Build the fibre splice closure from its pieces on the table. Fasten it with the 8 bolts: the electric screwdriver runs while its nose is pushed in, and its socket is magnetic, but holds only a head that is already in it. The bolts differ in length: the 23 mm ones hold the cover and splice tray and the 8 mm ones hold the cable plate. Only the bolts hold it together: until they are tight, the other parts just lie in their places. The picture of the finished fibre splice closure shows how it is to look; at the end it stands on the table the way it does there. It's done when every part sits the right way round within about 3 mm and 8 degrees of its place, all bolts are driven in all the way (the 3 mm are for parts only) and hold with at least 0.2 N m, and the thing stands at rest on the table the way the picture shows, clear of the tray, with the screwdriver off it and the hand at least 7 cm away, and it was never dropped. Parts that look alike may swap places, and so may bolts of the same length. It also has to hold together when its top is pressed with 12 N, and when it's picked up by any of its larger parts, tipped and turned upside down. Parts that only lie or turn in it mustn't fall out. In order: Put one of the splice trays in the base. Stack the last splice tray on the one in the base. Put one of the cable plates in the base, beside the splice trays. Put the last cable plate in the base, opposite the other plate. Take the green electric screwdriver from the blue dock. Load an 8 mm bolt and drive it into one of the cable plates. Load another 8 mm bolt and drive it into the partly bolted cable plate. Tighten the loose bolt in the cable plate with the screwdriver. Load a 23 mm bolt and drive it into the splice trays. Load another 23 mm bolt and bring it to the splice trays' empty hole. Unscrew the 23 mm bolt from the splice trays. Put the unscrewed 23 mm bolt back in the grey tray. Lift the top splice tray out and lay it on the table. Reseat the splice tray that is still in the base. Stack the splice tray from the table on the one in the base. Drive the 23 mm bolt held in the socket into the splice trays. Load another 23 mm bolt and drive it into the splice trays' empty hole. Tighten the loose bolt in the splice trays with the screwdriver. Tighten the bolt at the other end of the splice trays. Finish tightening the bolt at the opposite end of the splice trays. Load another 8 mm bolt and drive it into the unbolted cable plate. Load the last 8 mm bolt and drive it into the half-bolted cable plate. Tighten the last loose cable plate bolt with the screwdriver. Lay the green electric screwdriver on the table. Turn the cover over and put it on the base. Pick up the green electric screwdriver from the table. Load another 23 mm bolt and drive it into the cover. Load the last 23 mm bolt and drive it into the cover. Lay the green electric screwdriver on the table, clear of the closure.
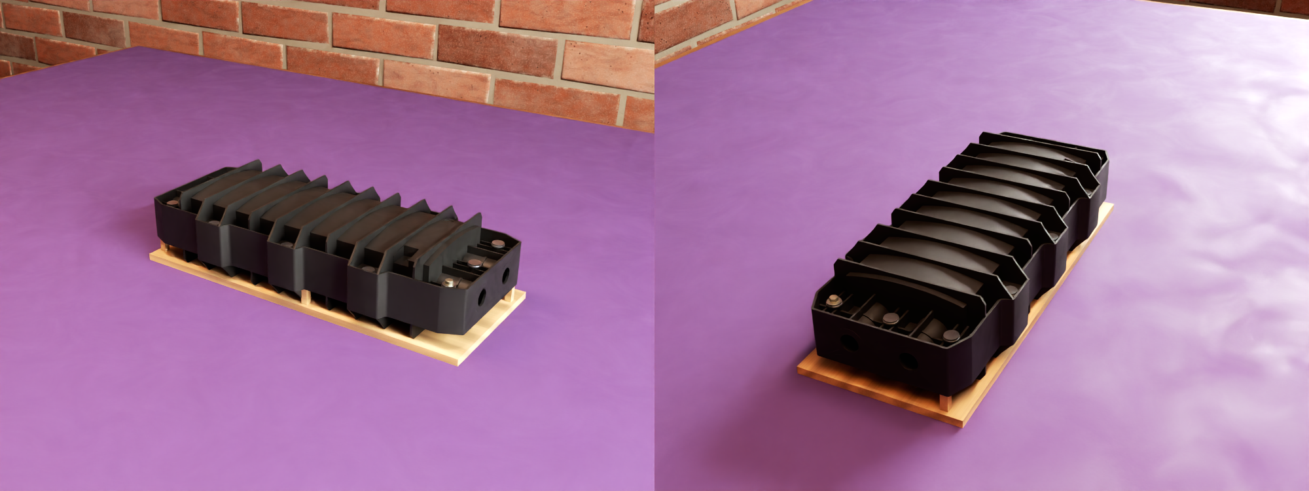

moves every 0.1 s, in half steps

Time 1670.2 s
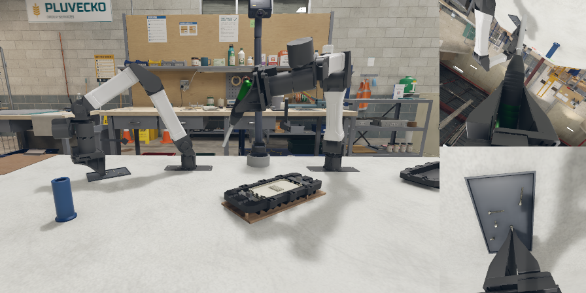C513 R387571466496600497571500429002 L512506418405518525484540410035

R529428473490512494500
R537422453484518494500
R563432431478524490500
R594452412476528480500
R620468400475532472500
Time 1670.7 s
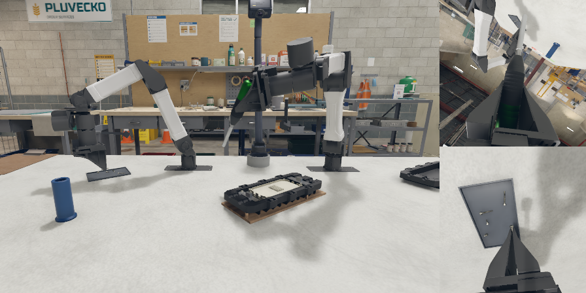C513 R393563460500600491565494425002 L512506418405518525484540410035

R640482397477536464500
R652488405479538456500
R650482411483540452500
R646474417485540452500
R647466421489540452500
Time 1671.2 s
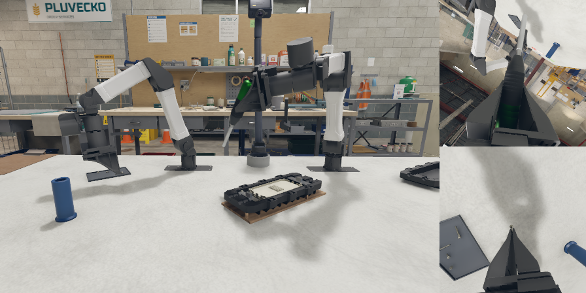C513 R415563443517596479550473417002 L512506418405518525484540410035

R655464427493540448500
R661460435497540446500
R663458443503540442500
R663456451507542440500
R661452459513542438500
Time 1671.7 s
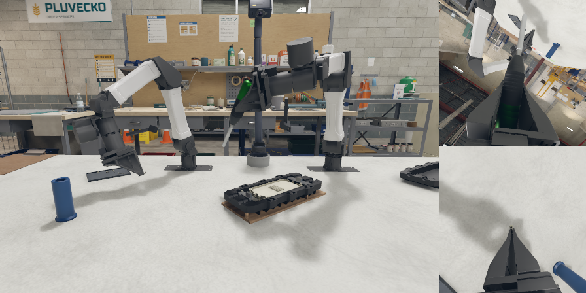C513 R440559432539588473526462411002 L512506418405518525484540410035

R663448465517542434500
R663442473525542432500
R660438481531542431500
R656434491539540429500
R652432501547540427500
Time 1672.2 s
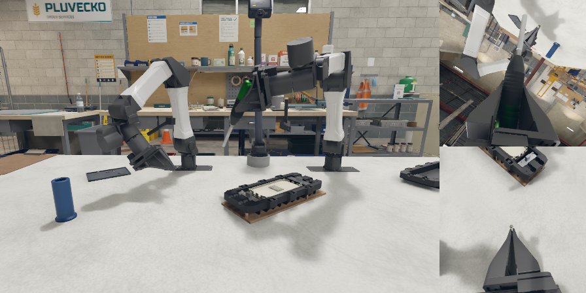C513 R469553428563574476498470405002 L512506418405518525484540410035

R646432513555538427500
R642432527565536427500
R631436538569530431500
R617442544571524439500
R595450542563516451500
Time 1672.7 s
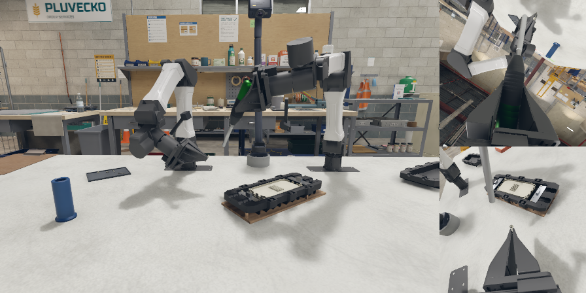C513 R492545432582555485481502402002 L512506418405518525484540410035

R573458535549510465500
R548462521530506479500
R528466507510502488500
R514472498502500494500
R508478496
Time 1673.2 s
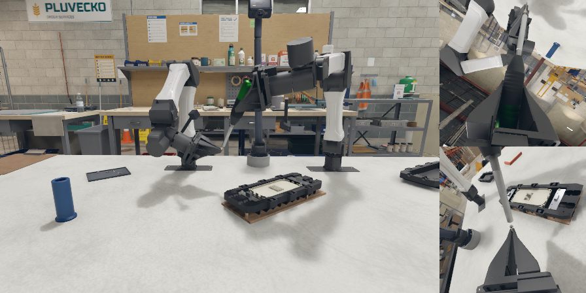C513 R503539437589544493481524405002 L512506418405518525484539410035

hold
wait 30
R502482496496500496500 L494458504490508514500
R502484496490500494500 L500454508494504512500
R502484496488500492500 L504450508496504510500
R502484496492500492500 L502450508492504512500
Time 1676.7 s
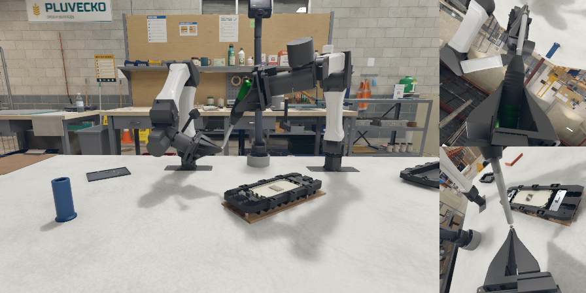C513 R504539437590543493481523405002 L513505417405518525484540410035

R502486498494502494500 L502450508488506514500
hold
R502490498
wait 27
L500450508488506514500
R500496500494498500500 L502450508492504512500
R500498502492496502500 L502448508496504512500
R500498502490496502500 L504450506494504512500
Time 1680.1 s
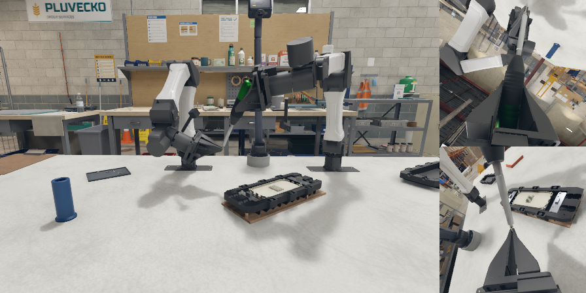C513 R504538437590542492481522404002 L513505417405518525485541410035

L502450506490504512500
L502450506486506514500
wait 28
L502450506488506514500
R500498502492498502500 L502450508492504512500
R498498502490496502500 L504450508494504512500
L502450508492504512500
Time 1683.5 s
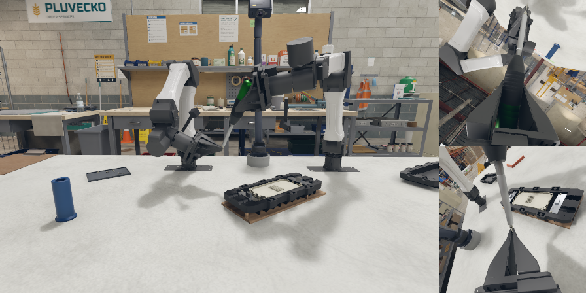C513 R504538437590542492482520404002 L513505417405518524485542410035

L502450506488504514500
hold
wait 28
R500498500496498500500 L502450506488504514500
R500498500494498502500 L502448508492504512500
R498498502492496502500 L502448508494504512500
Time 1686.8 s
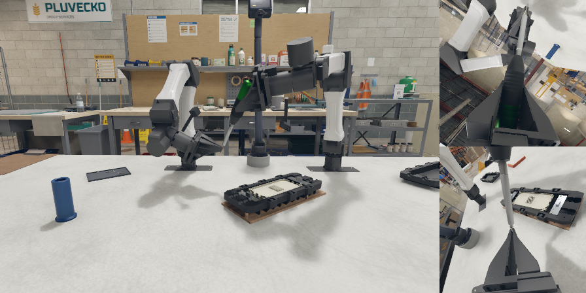C513 R504538437590542492483517403002 L513505417405518524485542411035

L502450508492504512500
L502450506488504514500
R498498500
hold
hold
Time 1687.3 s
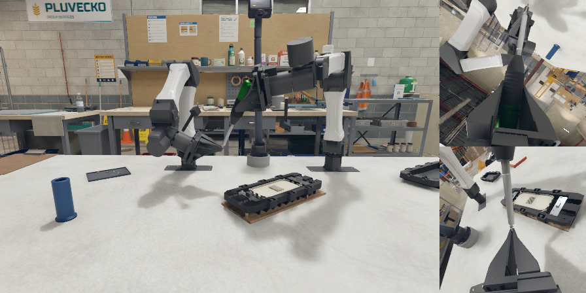C513 R504538438590542492484515402002 L513505417405518524485543411035

hold
hold
hold
hold
hold
hold
hold
hold
hold
hold
hold
hold
hold
hold
hold
hold
hold
hold
hold
hold
hold
hold
hold
hold
hold
hold
hold
R498498500494498502500 L502450508492504512500
R498498500492498502500 L502448508494504512500
L502450508
L502450506490504514500
L502450506488504514500
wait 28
R500496506498498500500 L502450508490504512500
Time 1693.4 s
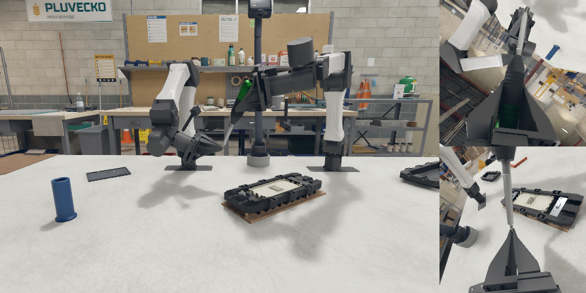C513 R503538438590542492485513402002 L513505418405518524486544411035

R502494512502496498500 L502448510494504512500
hold
R500494506498498500500 L502448508490504512500
R500496502496498500500 L502448508488504514500
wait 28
R500494506498498500500 L502448508492504512500
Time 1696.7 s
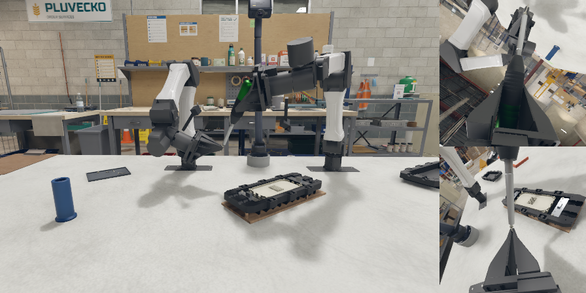C513 R504538438590542493486513402002 L513505418405518524486545412035

R502492512500496498500 L504446510496504512500
R500494508500498500500 L502448508494504512500
R500496504 L502448508490504512500
R498498500500500500500
hold
L502448506
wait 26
R500494498498502498500
R500488496498502494500 L502450506
R500486494496504492500
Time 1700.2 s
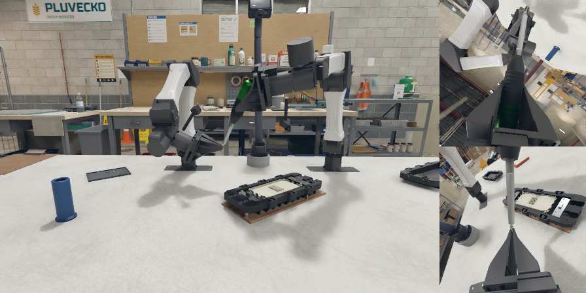C513 R504537439591542493487513402002 L513505418405518524486546412035

R500482492496504490500
R500478490496504488500 L502456508
R500474488494506486500 L500462510492506510500
R500468486494506484500 L500470514494506508500
R500460484492508480500 L498480518498508506500
R500446480490510474500 L498492520502508502500
R498432474489512468500 L496504524506508498500
R499418470487514462500 L495514528510510496500
R497406466485516456500 L495524532514510492500
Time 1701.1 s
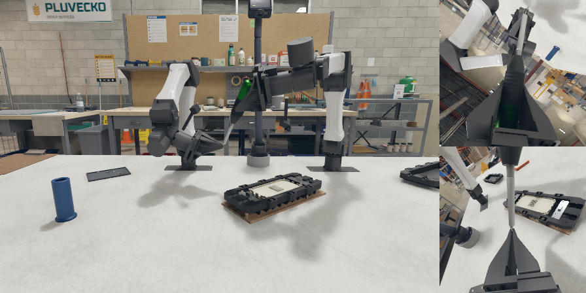C513 R504536439592539492487513402002 L513505418405518525486546412035

R497404464483518454500 L495528534
hold
R497428472487514466500 L498514526510508496500
R496458482490510482500 L500496518504508500500
R498474488494506490500 L502486514500506504500
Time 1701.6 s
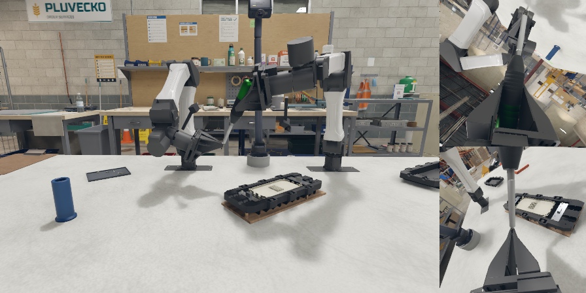C513 R504535438593536491486513402002 L512505418405518525486546412035

R498484492496504494500 L504476510498506506500
R498484494496502494500 L504474510496506506500
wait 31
R498484494 L502472512496506506500
R498494498498500500500 L504464508492506510500
R496506504500498508500 L504454504488504512500
R496510506502498510500 L504450504
